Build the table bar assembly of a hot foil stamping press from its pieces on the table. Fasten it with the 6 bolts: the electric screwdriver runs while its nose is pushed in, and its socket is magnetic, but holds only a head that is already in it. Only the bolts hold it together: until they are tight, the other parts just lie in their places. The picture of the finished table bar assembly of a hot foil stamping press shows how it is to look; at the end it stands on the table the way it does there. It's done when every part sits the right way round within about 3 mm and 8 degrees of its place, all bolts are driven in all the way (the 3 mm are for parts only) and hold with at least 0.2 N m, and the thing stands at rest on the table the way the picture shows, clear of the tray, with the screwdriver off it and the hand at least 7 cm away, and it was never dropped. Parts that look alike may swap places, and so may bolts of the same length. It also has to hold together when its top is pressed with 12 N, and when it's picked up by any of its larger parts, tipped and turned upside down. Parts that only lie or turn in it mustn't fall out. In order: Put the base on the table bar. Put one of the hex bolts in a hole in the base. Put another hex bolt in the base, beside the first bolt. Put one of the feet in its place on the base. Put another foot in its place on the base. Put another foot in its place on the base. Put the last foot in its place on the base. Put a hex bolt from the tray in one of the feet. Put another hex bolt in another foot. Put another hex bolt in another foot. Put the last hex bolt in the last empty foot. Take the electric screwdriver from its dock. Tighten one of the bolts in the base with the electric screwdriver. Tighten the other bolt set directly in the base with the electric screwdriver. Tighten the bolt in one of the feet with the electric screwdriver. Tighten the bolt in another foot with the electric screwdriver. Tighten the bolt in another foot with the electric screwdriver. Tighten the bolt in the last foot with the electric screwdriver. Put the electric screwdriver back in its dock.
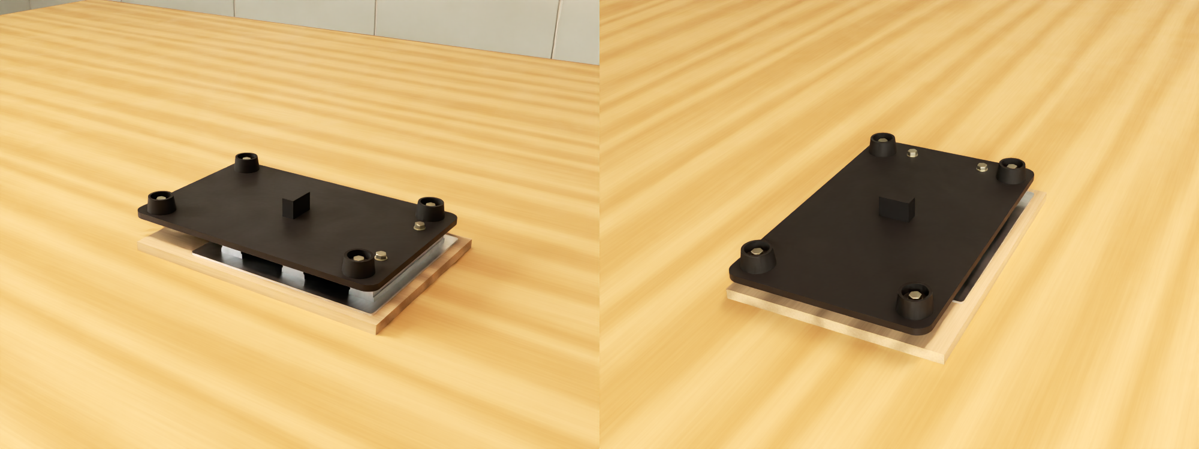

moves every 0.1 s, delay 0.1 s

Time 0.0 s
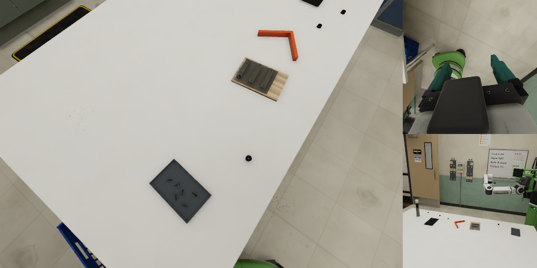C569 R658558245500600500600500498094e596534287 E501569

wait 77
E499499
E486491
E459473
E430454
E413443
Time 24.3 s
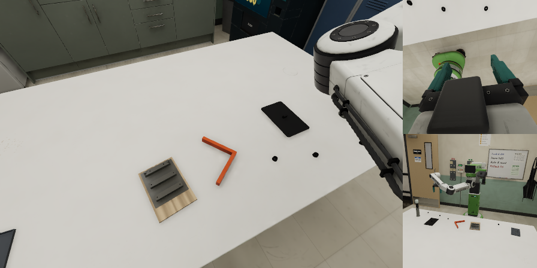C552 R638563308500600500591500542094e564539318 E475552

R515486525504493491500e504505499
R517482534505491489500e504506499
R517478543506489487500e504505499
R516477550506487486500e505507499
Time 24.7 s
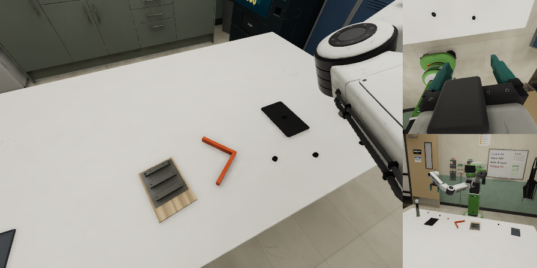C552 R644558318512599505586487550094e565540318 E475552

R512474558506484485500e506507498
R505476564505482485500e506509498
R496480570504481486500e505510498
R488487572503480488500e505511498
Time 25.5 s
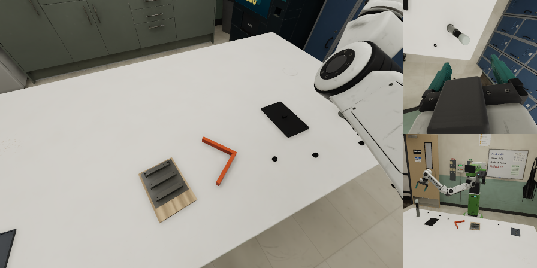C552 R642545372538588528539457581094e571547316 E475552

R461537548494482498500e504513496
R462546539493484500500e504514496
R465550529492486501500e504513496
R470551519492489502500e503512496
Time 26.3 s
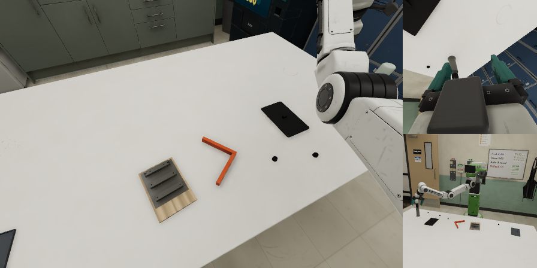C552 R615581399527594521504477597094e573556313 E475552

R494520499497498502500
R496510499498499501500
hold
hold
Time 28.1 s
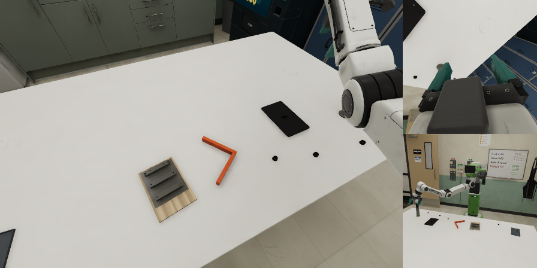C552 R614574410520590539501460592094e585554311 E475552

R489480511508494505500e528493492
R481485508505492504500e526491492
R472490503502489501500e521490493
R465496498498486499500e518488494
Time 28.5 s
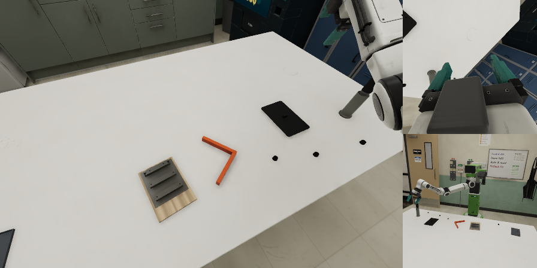C552 R609565414511586550497450586094e596550308 E475552

R463507493495485498500e517488494
R466516487493486498500e517488493
R470522481491487498500e517487493
R475531476488488498500e516489493
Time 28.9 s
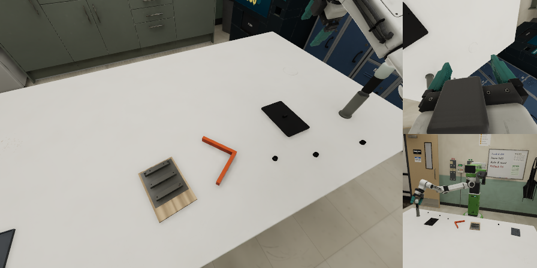C552 R595568412504588547478455587094e604546305 E475552

R480536471487489499500e516489493
R486538467486491499500e515489492
R492539464485493499500e514490492
R496538464485495499500e512492493
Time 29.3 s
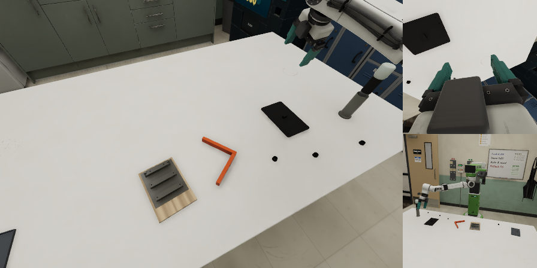C552 R586583400500595531464472589094e611542302 E475552

R499534464486497500500e511492493
R501530466488498500500e510492493
R503526470489498500500e508494494
R503521475491499500500e506496496
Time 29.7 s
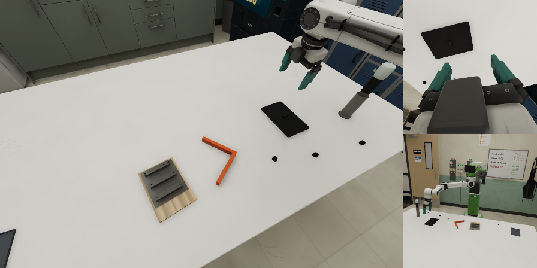C552 R585598385500599511459490591094e616539299 E475552

R503514481493500500500
R503508487495500500500e503497498
hold
R500500499
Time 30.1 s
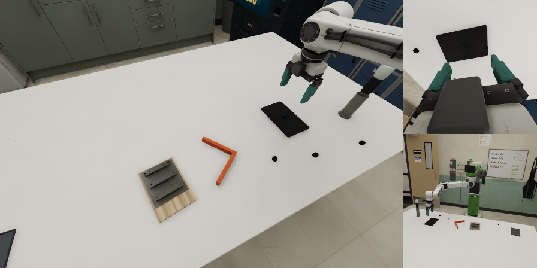C552 R586604377500600501458499591094e618537297 E475552

hold
hold
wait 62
R500500499500500500460
R500507497500500500460
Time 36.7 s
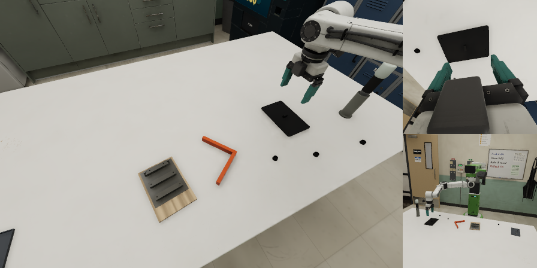C552 R586604377500600500458500591094e618536297 E475552

R500517494500500500460
R501529493
R501539492
R501542493500500500460e499521496
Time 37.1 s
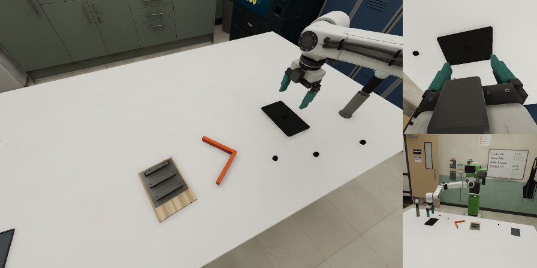C552 R587611375500600500458500591089e619540296 E475552

R501538495500500500460
R501529497501500500460
R500521498500501500464
R500511499
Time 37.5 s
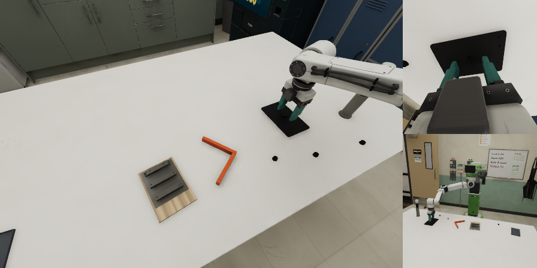C552 R587627372500600500458500591054e618549295 E475552

R500504500500500500500
hold
hold
hold
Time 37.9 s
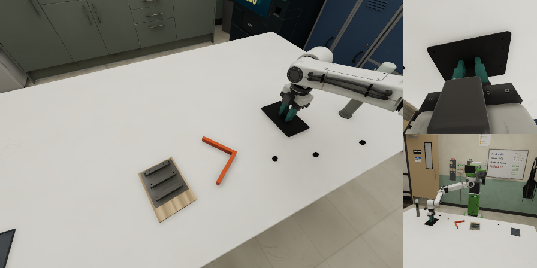C552 R587630372500600500458500591026e617551295 E475552

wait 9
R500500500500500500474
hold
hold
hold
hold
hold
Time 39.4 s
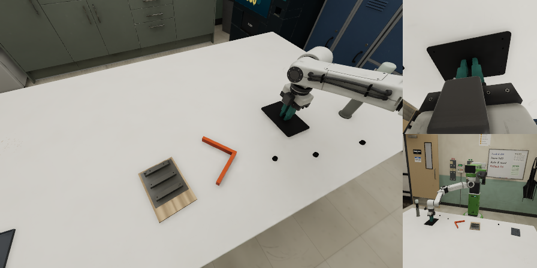C552 R587630373500600500458500591010e617551295 E475552

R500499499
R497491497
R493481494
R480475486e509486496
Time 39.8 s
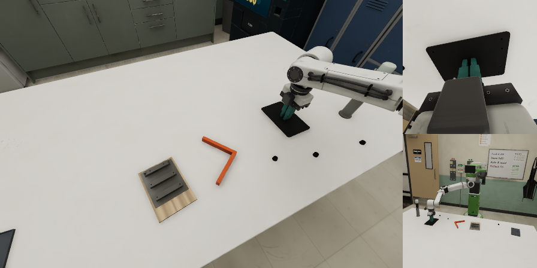C552 R586630372500600500458500591008e617551294 E475552

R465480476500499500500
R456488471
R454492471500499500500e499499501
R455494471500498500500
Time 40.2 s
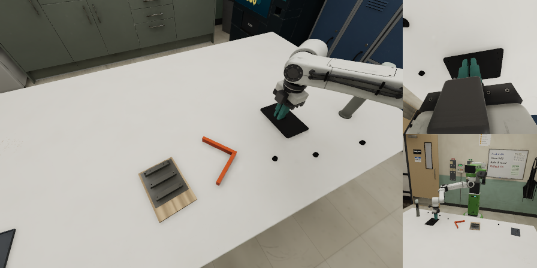C552 R574621364500600500458500591003e620547293 E475552

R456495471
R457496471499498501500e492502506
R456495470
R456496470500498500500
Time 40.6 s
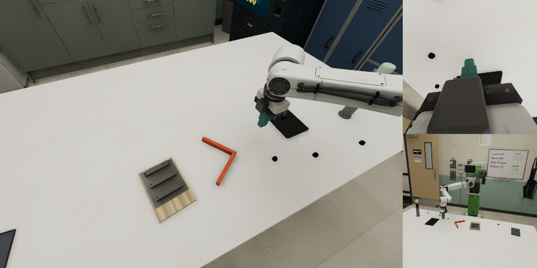C552 R555620351500600501455500589000e618548295 E475552

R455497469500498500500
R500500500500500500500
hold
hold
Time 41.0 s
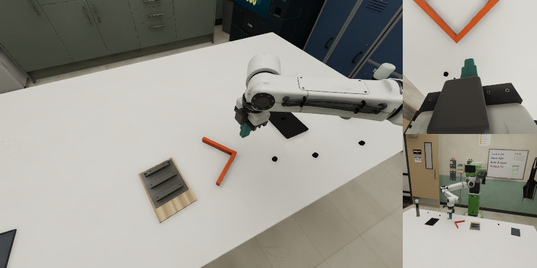C552 R542619343500600501453499589000e614550297 E475552

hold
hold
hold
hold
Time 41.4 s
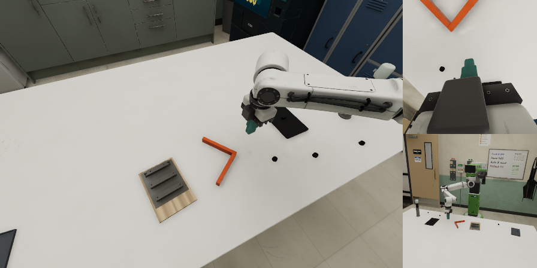C552 R545619345500600501454499589000e615550296 E475552

hold
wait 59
R504498503
R513495509
R524495517500501500526e508491496
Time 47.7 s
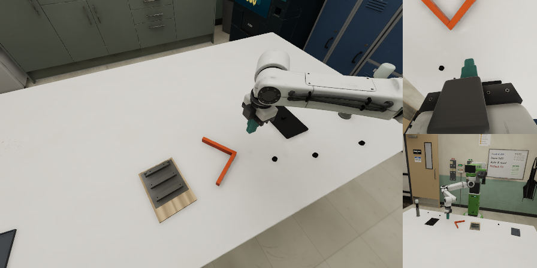C552 R546619346500600501454499589000e616550296 E475552

R535499524
R542503528500502500500
R545506529
R544509529500502500500e504499497
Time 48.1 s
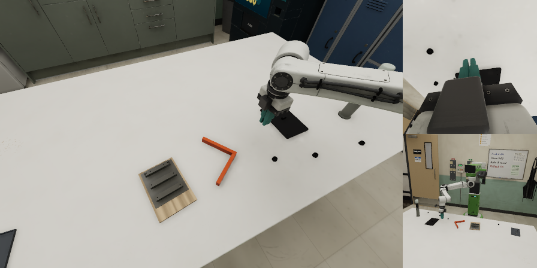C552 R562619356500600500456500590010e619547294 E475552

R544512529
R541515527500502500500
R535517522
R526518516
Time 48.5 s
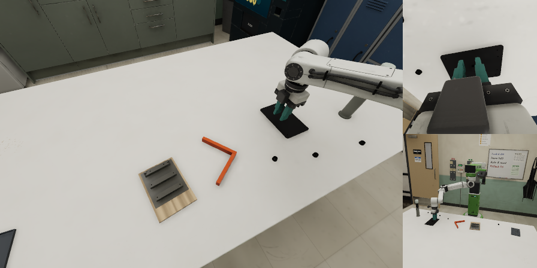C552 R580624368500600500458500591026e620548293 E475552

R516517509
R507514504e497504501
R502507501
hold
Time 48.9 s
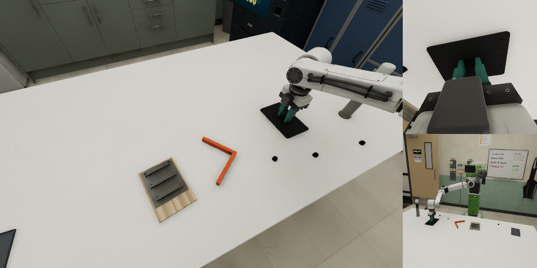C552 R586631371500600500458500591026e618551294 E475552

R500499500
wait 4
R500500500500501500474
hold
hold
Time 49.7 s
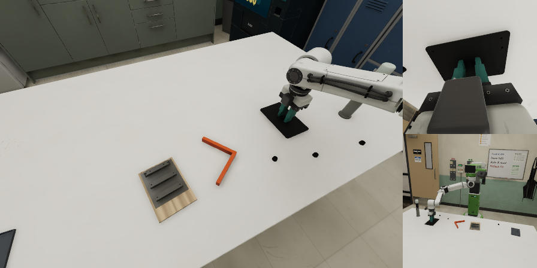C552 R586631372500600500459500591026e617551294 E475552

hold
hold
hold
hold
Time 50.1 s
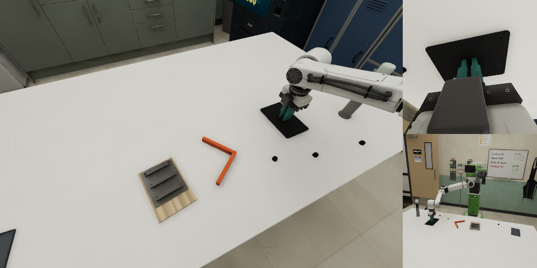C552 R586631372500600500459500591008e617551294 E475552

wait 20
R500499500500500500500
hold
hold
hold
hold
hold
hold
hold
hold
hold
hold
hold
hold
hold
hold
hold
R500498499
R500496499
R501494500
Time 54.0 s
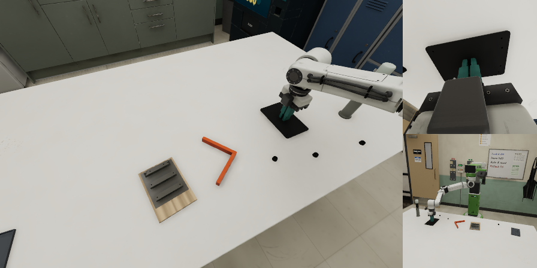C552 R586631371500600500459500591008e617551294 E475552

R501491501
R501491501
R500489500
R500491500
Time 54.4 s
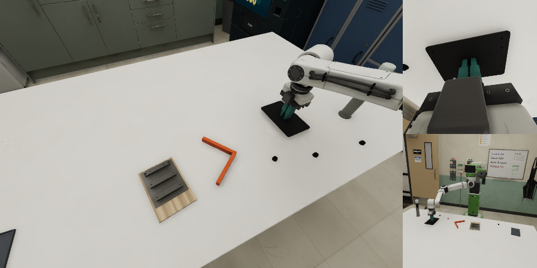C552 R586628372500600500459500591008e618550294 E475552

hold
hold
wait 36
R500497500
R495493497
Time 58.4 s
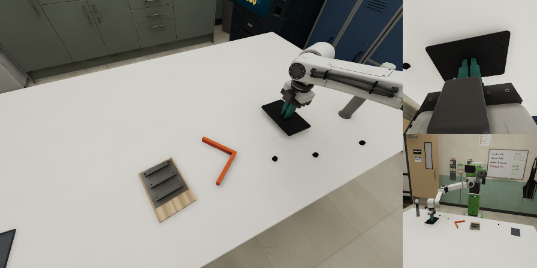C552 R586627372500600500459500591008e618549294 E475552

R487488492
R475485485501499500500
R465485479e503494498
R458487474500499500500
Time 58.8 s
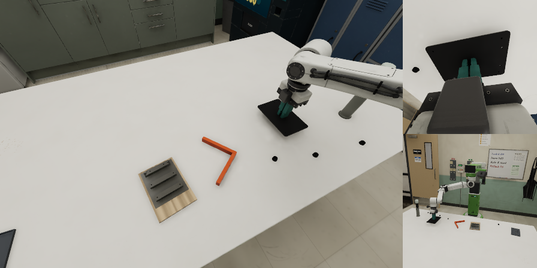C552 R579623367500600501458499591008e620548293 E475552

R457490472499499500500
R457493471499498500500e497500503
R457492471500498500500
R456493470500498500500
